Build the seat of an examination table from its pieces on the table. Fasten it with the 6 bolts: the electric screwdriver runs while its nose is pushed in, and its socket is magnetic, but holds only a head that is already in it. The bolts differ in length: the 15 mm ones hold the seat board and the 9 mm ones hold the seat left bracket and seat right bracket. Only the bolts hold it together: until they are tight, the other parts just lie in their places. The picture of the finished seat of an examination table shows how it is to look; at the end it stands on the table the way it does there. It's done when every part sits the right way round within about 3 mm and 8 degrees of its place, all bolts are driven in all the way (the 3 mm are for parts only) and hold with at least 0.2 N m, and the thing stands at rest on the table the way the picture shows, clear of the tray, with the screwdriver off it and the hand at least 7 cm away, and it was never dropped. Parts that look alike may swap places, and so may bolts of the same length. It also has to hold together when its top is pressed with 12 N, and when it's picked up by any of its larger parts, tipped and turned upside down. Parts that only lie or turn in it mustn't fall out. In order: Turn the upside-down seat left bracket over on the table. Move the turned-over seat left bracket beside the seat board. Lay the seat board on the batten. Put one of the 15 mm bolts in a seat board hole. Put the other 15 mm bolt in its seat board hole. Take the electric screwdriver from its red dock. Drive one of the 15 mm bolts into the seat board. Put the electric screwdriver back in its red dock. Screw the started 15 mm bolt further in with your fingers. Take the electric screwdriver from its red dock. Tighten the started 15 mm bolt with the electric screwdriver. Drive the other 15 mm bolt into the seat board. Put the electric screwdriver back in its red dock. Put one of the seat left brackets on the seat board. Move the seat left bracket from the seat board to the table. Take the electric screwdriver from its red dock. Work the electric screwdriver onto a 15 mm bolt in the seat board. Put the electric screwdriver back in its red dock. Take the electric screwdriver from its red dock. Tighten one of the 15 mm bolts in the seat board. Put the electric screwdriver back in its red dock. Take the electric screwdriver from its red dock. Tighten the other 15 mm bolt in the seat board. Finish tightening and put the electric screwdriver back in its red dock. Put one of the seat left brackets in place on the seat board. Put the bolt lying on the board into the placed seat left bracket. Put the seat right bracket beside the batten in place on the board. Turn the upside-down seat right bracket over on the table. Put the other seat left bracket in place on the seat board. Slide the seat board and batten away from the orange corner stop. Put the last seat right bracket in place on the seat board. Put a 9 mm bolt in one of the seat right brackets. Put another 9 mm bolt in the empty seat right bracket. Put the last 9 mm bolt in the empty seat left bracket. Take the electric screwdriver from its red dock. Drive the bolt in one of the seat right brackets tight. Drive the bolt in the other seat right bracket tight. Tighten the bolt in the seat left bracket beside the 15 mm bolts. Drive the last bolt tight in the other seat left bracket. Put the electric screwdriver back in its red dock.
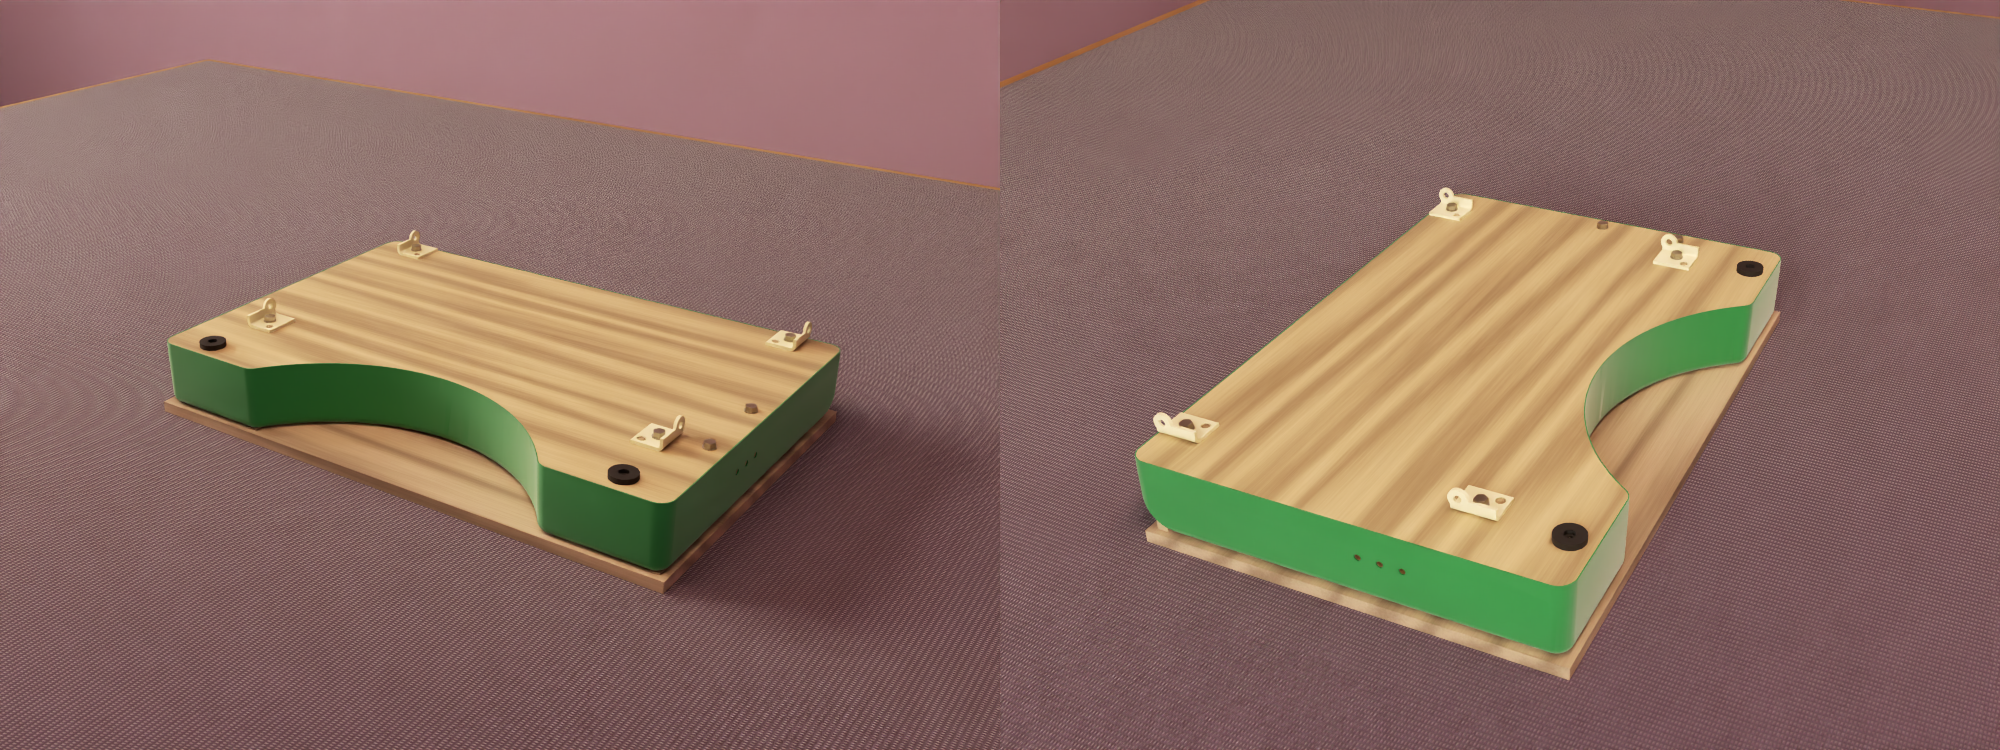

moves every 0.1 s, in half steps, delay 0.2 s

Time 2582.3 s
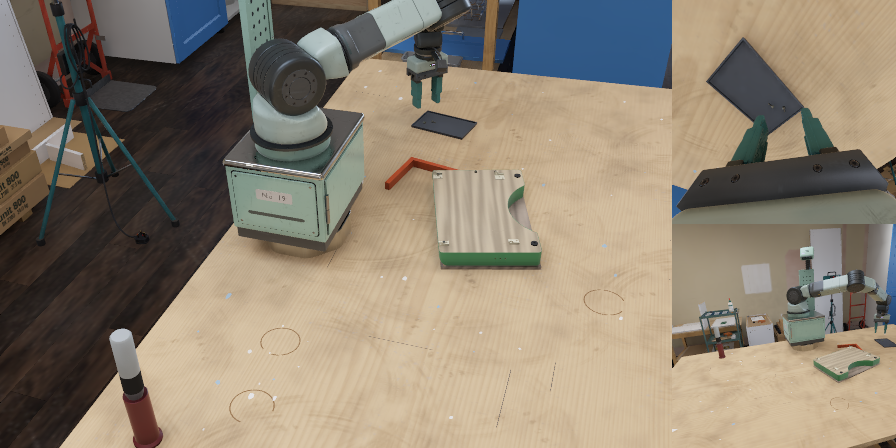C536 R546732701500600500411500454048e544637628

hold
hold
hold
hold
hold
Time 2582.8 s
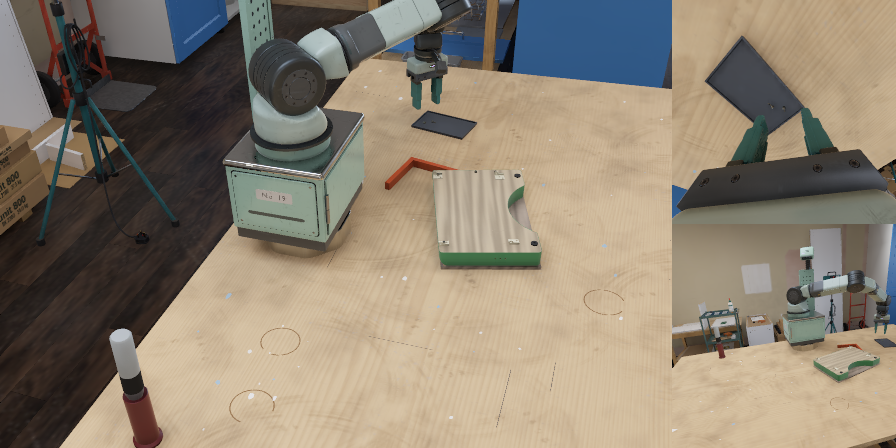C536 R546732701500600500411500454048e544636628

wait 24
R500506500500500500484
R498520501
R499534503500502500463
R499546503500504500500
R499546503
R498540501500502500500
R499528503
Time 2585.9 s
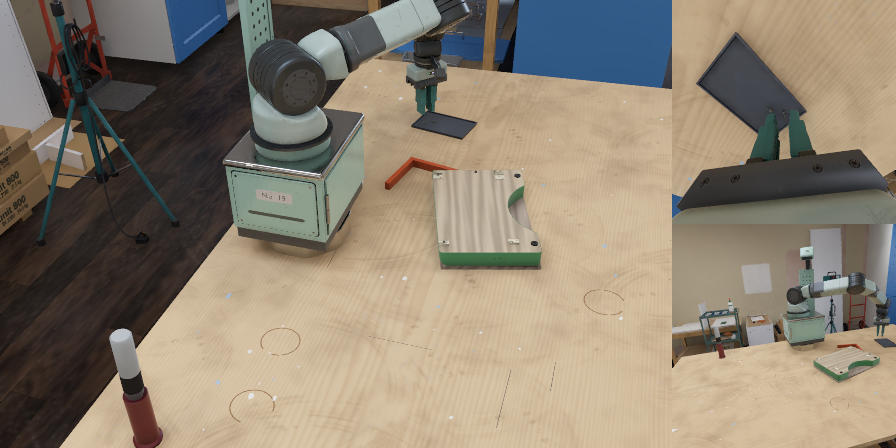C536 R546740701500600500410500456011e544642630

R500520500
R500512500
R500510500e502510499
R501508502
hold
